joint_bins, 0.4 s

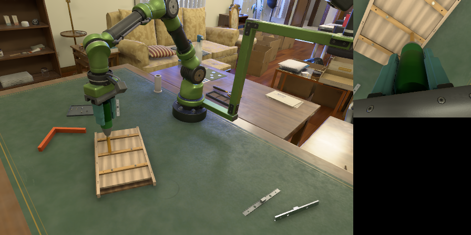R joints 8 27 20 85 -33 82 60, 457 51 942, 1 0 -100, 94 34 1, 38. Camera 721 629 1331, -60 -60 -53, -73 69 5

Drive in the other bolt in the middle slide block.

128 128 128 128 128 128 128 0
